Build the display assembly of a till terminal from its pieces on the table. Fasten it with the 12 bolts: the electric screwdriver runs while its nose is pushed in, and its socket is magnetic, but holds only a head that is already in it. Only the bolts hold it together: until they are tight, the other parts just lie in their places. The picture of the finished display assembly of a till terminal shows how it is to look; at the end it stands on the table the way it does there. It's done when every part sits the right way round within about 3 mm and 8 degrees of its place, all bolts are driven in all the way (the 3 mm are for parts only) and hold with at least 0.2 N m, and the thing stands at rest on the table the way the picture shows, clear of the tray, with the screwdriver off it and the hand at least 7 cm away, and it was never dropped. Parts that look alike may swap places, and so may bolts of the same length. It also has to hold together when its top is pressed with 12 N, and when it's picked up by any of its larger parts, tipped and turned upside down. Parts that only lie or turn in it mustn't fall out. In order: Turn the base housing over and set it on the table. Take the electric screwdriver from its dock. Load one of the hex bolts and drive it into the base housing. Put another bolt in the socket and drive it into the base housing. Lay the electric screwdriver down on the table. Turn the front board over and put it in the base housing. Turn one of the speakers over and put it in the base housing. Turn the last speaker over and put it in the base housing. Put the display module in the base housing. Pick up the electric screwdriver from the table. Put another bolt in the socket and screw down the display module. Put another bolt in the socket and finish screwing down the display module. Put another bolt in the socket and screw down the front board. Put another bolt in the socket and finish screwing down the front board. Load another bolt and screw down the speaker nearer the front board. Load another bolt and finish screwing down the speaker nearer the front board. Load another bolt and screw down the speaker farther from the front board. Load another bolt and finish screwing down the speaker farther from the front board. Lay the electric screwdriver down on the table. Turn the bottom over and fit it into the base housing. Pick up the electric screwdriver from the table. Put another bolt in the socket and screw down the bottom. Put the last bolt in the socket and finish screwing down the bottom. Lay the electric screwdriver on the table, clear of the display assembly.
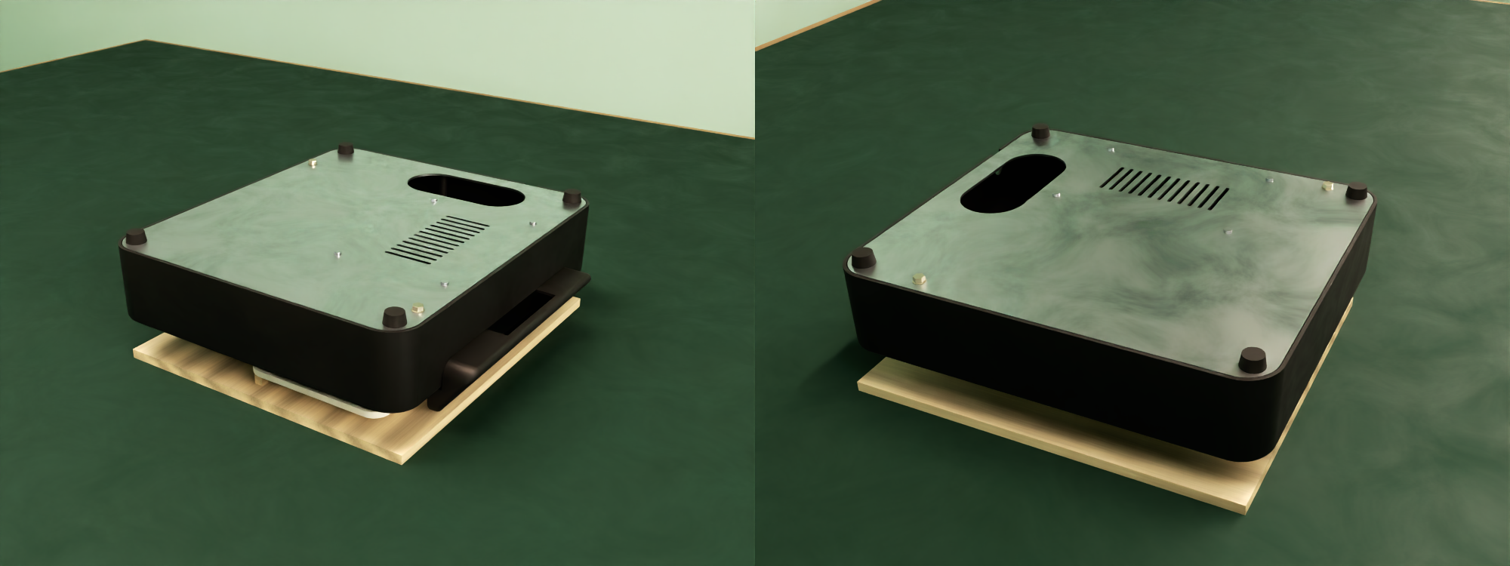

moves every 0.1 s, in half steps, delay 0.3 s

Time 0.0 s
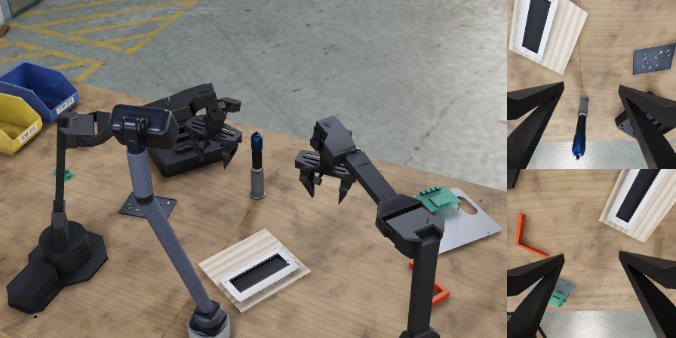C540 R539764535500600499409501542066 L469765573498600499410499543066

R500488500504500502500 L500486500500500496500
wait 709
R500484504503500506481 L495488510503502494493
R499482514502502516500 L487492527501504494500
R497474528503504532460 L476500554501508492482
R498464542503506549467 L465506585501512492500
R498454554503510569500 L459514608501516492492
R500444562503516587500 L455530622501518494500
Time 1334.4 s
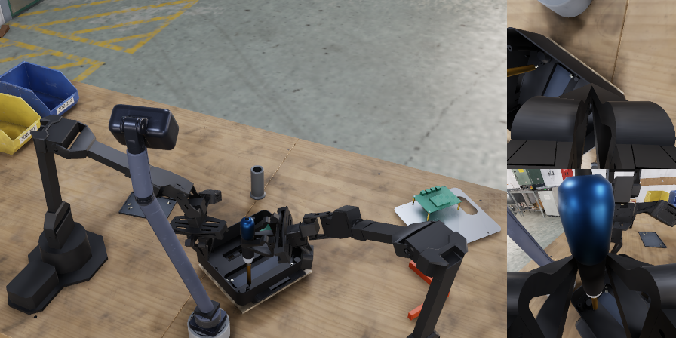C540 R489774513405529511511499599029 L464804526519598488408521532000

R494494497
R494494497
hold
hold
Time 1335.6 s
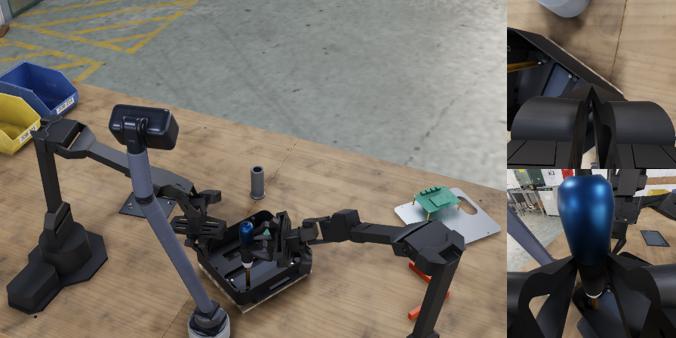C540 R488776512405529511511500599029 L464804526518598488407521532000

R495476506
R494476503
hold
hold
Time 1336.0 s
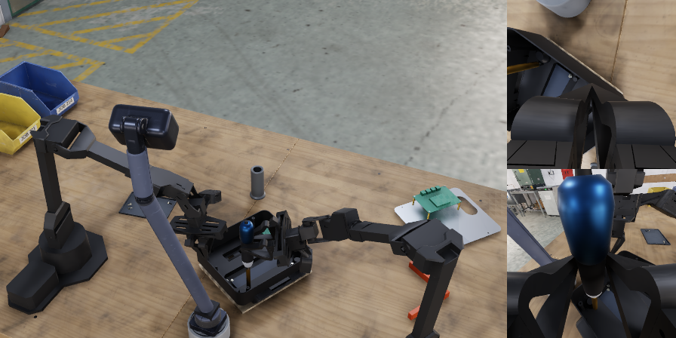C540 R488776513405530510511501599029 L464804526518598488407521532000

hold
hold
hold
hold
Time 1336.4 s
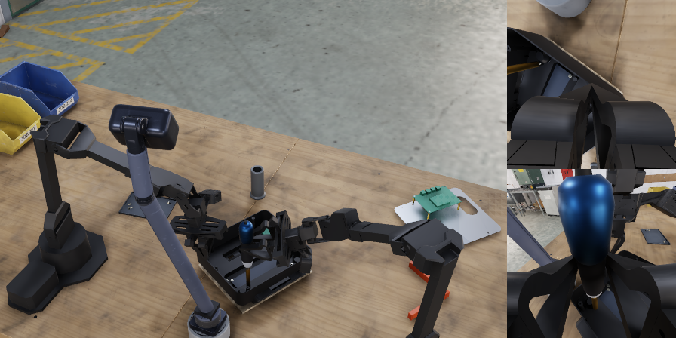C540 R488777513405530510511501599029 L464804526518598488407521532000

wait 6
R496476504
R498480500
R498482498
R496480498
hold
R496478498
R496478500
R499478506
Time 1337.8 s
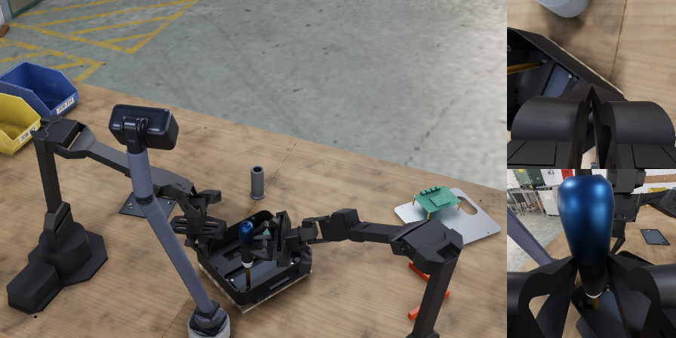C540 R488777513405530511511500599029 L464804526518598488407521532000

R501480512
hold
R499480510
R496476502
R496474496
R495474493
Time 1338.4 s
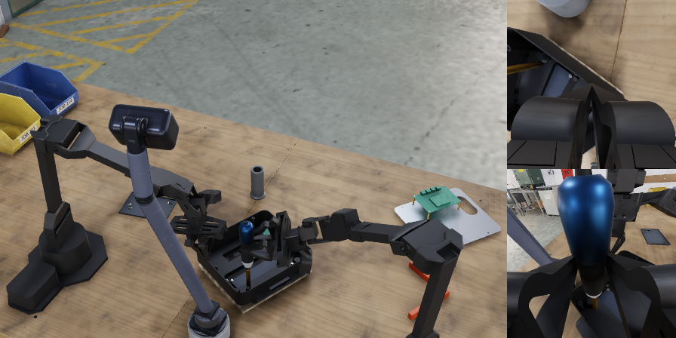C540 R488777513405530510511501599029 L464804526518598488407521532000

R496474496
R499478506
R503480514
hold
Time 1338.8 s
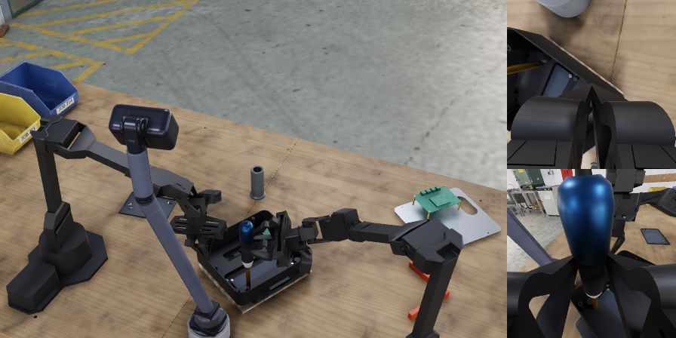C540 R488777513405530511511501599029 L464804526518598488407521532000

hold
R497478506
R498476502
hold
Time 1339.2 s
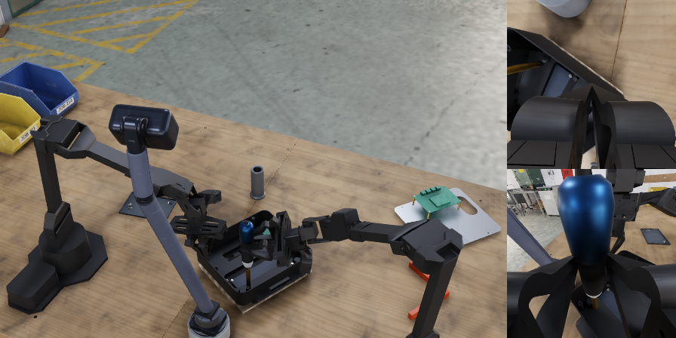C540 R488777513405530510511501599029 L464804526518598488407521532000

R498474502
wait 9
R496472502
R494466503
R494462503
hold
R496464502
